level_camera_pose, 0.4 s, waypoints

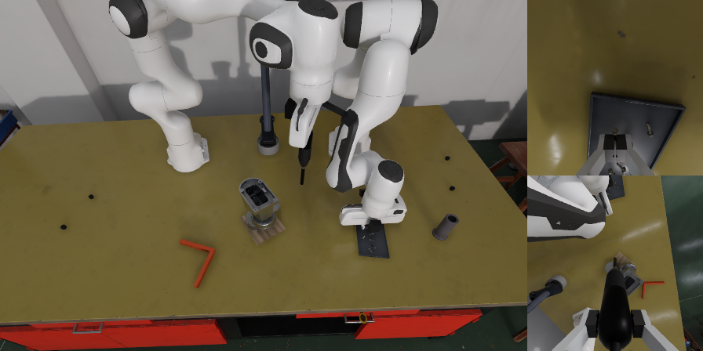R 86 453 546, 0 100 0, -34 0 -94, 33. L 320 858 528, -1 100 0, 100 1 3, 2. Camera 884, -3 74 67, 100 4 0
R521613387500600500466500406033 L580714382499600500600501503002

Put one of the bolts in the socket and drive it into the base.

R522613387500600500447500415023 L573703383472596500591526531000
